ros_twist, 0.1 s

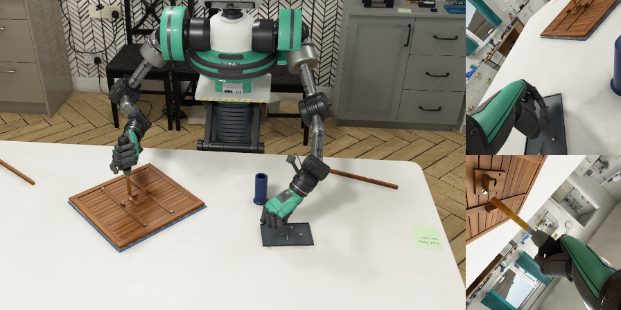R 602 -320 179, 75 -65 -4, 64 75 -14, 0, tips 35 65 102, 20 37 69, 5 35 70, -9 30 66, -21 29 65. L 653 177 21, 2 -5 -100, -49 87 -5, 0, tips 18 -38 106, 19 -51 108, 7 -45 63, -10 -43 57, -22 -41 52. Base. Camera 1854 163 1027, -84 -8 -53, -9 100 0

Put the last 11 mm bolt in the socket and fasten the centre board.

right_twist: {linear: {x: 0.003, y: 0.002, z: 0.032}, angular: {x: 0.00, y: 0.00, z: 0.00}}
right_gripper: {position: 0.000}
right_thumb: {thumb_x: 0.000, thumb_y: 0.000, thumb_z: 0.000}
right_index: {index_x: 0.000, index_y: 0.000, index_z: 0.000}
right_middle: {middle_x: 0.000, middle_y: 0.000, middle_z: 0.000}
right_ring: {ring_x: 0.000, ring_y: 0.000, ring_z: 0.000}
right_little: {little_x: 0.000, little_y: 0.000, little_z: 0.000}
left_twist: {linear: {x: -0.017, y: 0.000, z: 0.037}, angular: {x: -0.12, y: 0.08, z: 0.09}}
left_gripper: {position: 0.000}
left_thumb: {thumb_x: 0.000, thumb_y: 0.000, thumb_z: 0.000}
left_index: {index_x: 0.000, index_y: 0.000, index_z: 0.000}
left_middle: {middle_x: 0.000, middle_y: 0.000, middle_z: 0.000}
left_ring: {ring_x: 0.000, ring_y: 0.000, ring_z: 0.000}
left_little: {little_x: 0.000, little_y: 0.000, little_z: 0.000}
cmd_vel: {linear: {x: 0.000, y: 0.000}, angular: {z: 0.00}}
